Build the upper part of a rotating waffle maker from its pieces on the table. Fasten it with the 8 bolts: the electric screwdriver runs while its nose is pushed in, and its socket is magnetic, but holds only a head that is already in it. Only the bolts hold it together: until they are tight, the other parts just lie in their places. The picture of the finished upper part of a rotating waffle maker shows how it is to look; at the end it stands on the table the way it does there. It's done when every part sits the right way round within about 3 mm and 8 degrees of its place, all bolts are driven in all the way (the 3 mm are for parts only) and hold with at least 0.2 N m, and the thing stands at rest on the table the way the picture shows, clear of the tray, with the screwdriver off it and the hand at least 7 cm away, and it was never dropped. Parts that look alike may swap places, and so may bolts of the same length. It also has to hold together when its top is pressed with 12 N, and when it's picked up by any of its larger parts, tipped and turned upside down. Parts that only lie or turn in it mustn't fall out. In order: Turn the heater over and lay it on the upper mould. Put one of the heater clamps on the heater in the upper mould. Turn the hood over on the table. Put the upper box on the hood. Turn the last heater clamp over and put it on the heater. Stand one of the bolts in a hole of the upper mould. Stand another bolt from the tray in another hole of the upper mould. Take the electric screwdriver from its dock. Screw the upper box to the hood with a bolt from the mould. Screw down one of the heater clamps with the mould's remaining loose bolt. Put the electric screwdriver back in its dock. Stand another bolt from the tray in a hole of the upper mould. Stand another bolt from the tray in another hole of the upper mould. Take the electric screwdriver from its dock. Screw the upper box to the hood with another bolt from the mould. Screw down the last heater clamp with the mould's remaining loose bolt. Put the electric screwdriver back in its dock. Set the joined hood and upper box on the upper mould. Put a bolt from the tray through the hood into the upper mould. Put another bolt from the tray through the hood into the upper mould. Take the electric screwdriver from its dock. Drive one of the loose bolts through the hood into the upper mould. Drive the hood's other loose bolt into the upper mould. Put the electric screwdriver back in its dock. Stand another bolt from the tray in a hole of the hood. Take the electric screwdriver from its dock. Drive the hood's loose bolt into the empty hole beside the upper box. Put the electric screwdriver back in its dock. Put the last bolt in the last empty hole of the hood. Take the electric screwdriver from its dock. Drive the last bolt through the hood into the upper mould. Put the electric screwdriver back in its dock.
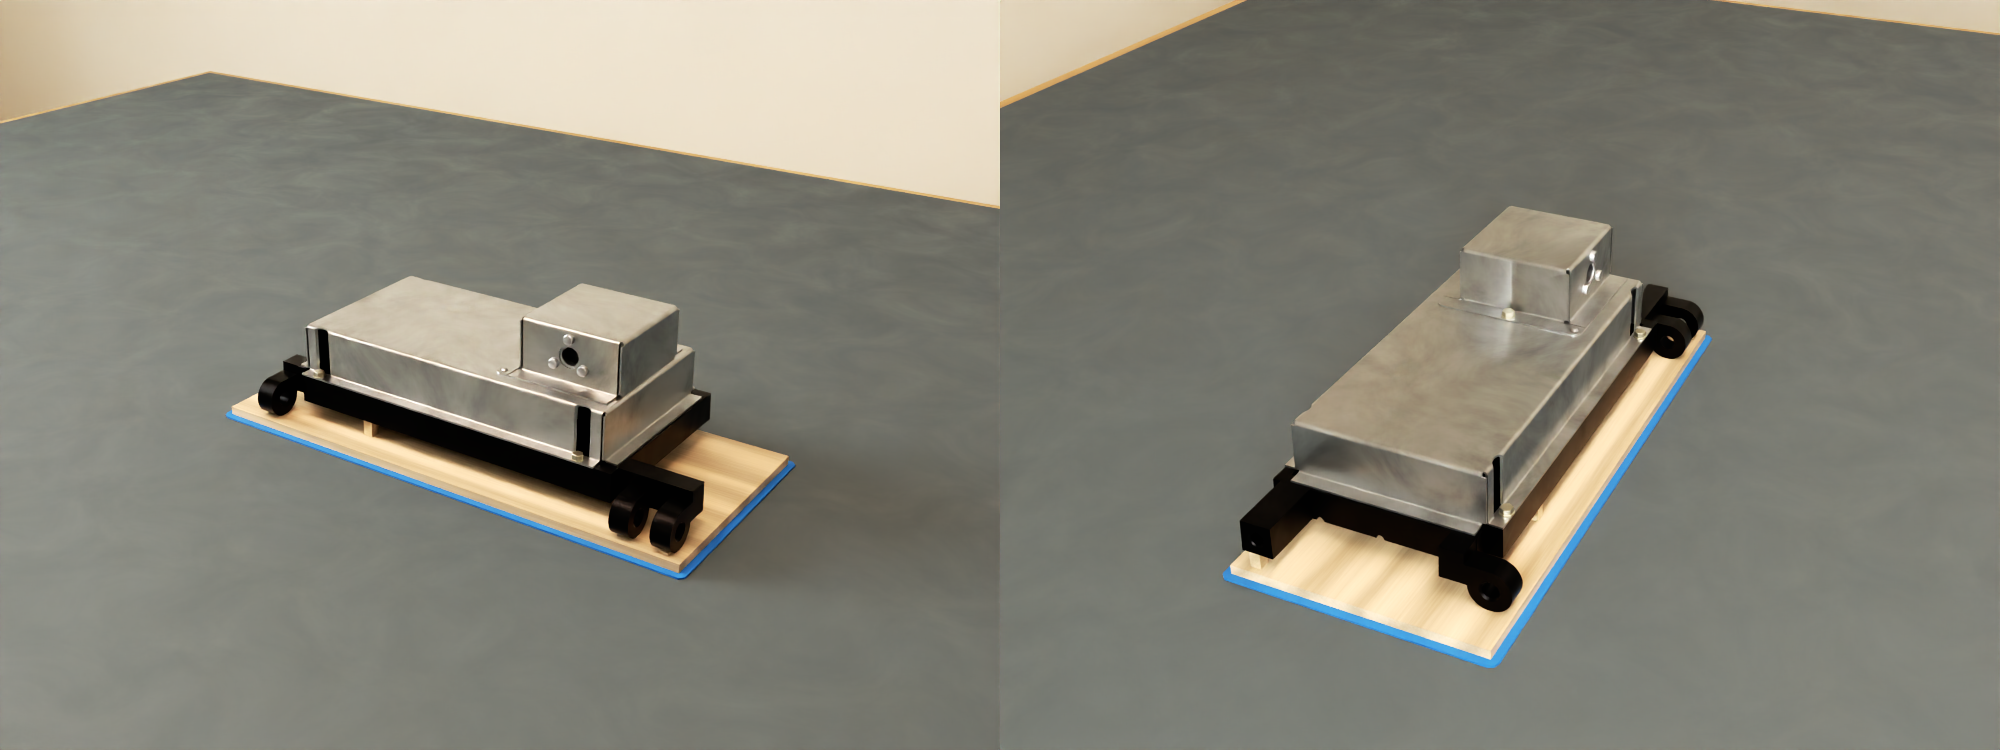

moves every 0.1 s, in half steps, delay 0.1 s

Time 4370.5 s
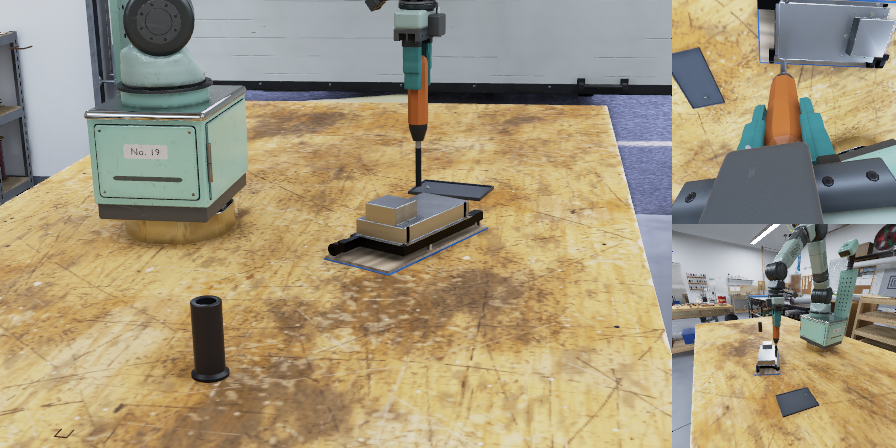C518 R535586700500600500456500410032e473474701

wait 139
R497498500500498500500
R496504502500492500500
R495512503498488499500
R496526505498486499500
R497532503500490500500
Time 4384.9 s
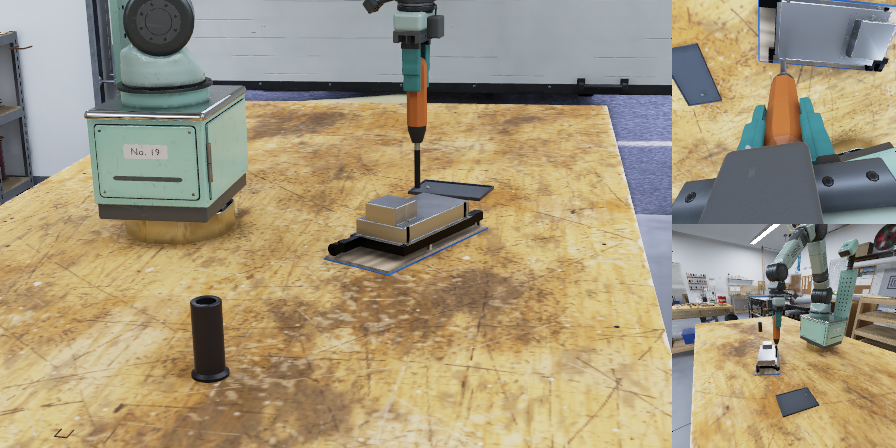C518 R534589701501600499463500407032e474475702

R497528500500494500500
R499518502
hold
hold
hold
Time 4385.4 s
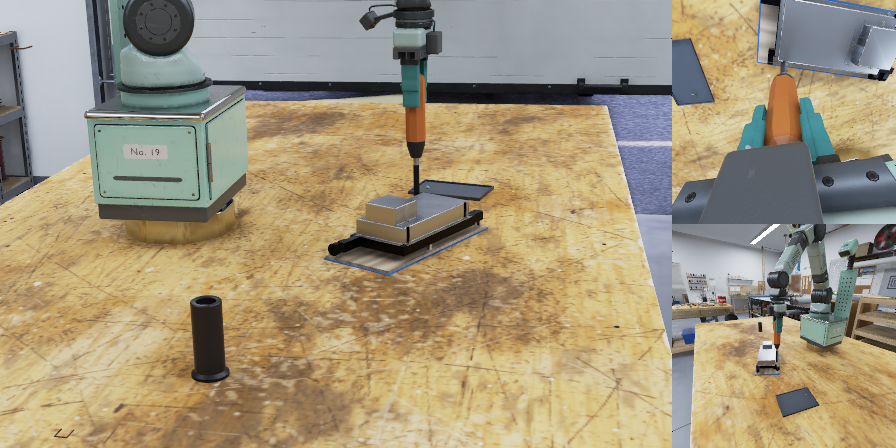C518 R533594701501600499465500406032e476476702

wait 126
R501498498
R503498497498500499500
hold
hold
R500498500
hold
hold
hold
hold
hold
hold
hold
hold
hold
hold
hold
hold
hold
hold
hold
hold
hold
R500500500
hold
